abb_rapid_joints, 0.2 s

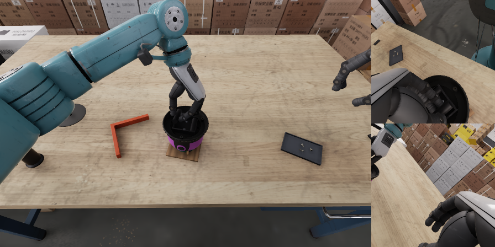R joints 54 93 -27 125 92 -52 11, 478 -339 252, 18 9 -98, 89 41 21, 29, tips 15 25 124, 24 69 126, 6 69 125. L joints 93 6 -70 63 92 -97 -44, 523 18 139, -8 37 -93, 26 90 34, 9, tips 16 -34 124, 24 -57 126, 7 -58 125. Torso joints 208. Base. Head 0 50. Camera 188 0 497, 64 0 -77, 0 -100 0
T_ROB_R: MoveAbsJ [54.0,93.4,-26.9,124.8,92.5,-52.0,11.0], vmax, fine, tool0;
T_ROB_R: g_MoveTo 29.3;
T_ROB_R: Set_thumb [14.6,24.7,124.1];
T_ROB_R: Set_index [24.2,68.8,125.8];
T_ROB_R: Set_middle [6.4,69.3,125.2];
T_ROB_L: MoveAbsJ [92.6,5.6,-70.0,63.1,91.6,-97.4,-43.9], vmax, fine, tool0;
T_ROB_L: g_MoveTo 8.6;
T_ROB_L: Set_thumb [15.7,-34.0,124.2];
T_ROB_L: Set_index [23.8,-57.3,125.9];
T_ROB_L: Set_middle [7.2,-57.8,124.9];
Set_torso [208.2];
Set_base [0.0,0.0,0.0];
Set_head [0.1,49.9];

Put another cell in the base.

T_ROB_R: g_MoveTo 29.1;
T_ROB_R: Set_thumb [14.8,25.1,124.4];
T_ROB_R: Set_index [24.1,68.1,125.6];
T_ROB_L: MoveAbsJ [92.1,5.4,-70.2,62.9,91.2,-96.8,-44.1], vmax, fine, tool0;
T_ROB_L: g_MoveTo 0.0;
T_ROB_L: Set_thumb [17.5,-48.5,119.4];
T_ROB_L: Set_index [22.3,-50.0,123.5];
T_ROB_L: Set_middle [6.0,-52.1,122.1];
